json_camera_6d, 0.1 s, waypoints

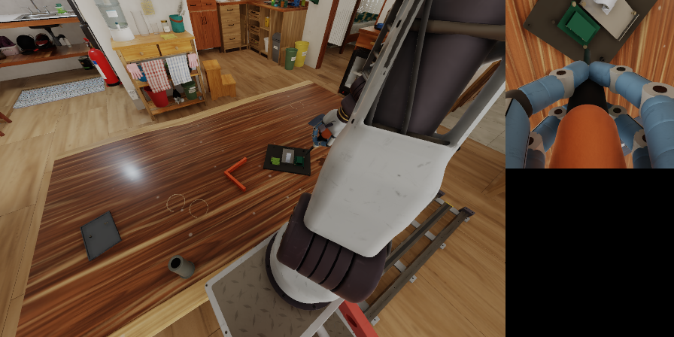R 270 -116 676, -15 34 93, -47 -85 24, 0, tips 20 -7 145, 18 6 146, -18 5 146, -18 -9 146. Base. Head -34 50. Camera 1370, 0 -64 -77
{"arm": {"position": [0.270, -0.116, 0.676], "rotation": [-0.871, 0.397, -0.291, -0.467, -0.852, 0.236], "gripper": 0.000, "thumb": [0.020, -0.007, 0.145], "index": [0.018, 0.006, 0.146], "middle": [-0.018, 0.005, 0.146], "ring": [-0.018, -0.009, 0.146]}, "base": [0.000, 0.000, 0.000], "head": [-0.595, 0.873]}

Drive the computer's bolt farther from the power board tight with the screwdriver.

{"arm": {"position": [0.276, -0.115, 0.679], "rotation": [-0.861, 0.421, -0.285, -0.487, -0.842, 0.230], "gripper": 0.000, "thumb": [0.019, 0.002, 0.141], "index": [0.018, -0.009, 0.137], "middle": [-0.018, -0.009, 0.138], "ring": [-0.018, 0.007, 0.138]}, "base": [0.000, 0.000, 0.000], "head": [-0.583, 0.873]}
